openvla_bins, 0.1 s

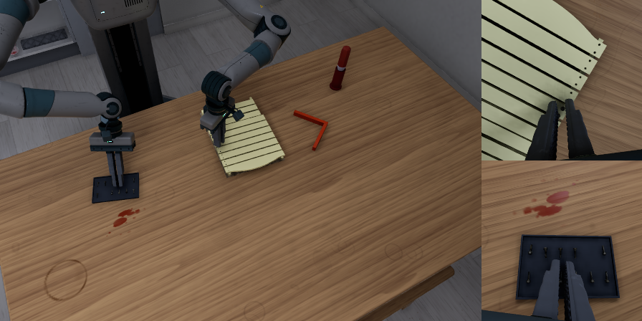R -399 69 1296, -1 90 43, -100 0 -2, 8. L -73 -66 1349, -2 57 82, -53 69 -49, 12. Base. Camera 1133, 2 -57 -82

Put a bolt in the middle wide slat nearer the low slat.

128 128 128 128 128 128 9 121 125 122 128 121 118 72 128 128 128
